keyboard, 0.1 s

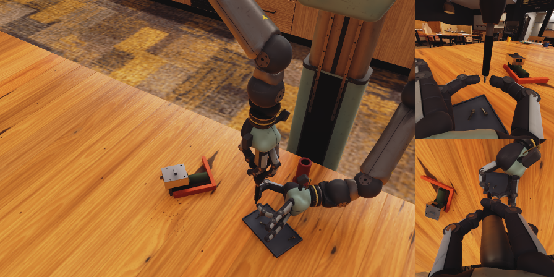R 122 698 644, 0 100 1, 72 0 -69, 25, tips 0 -10 144, 23 2 146, 0 33 146, -23 0 145. L 132 833 634, -99 0 -12, -12 0 99, 15, tips 0 17 129, 23 -101 131, 0 -15 131, -23 -102 129. Base. Camera 1679, 0 69 73, 100 0 0

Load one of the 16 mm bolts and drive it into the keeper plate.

R> x15 L> x1
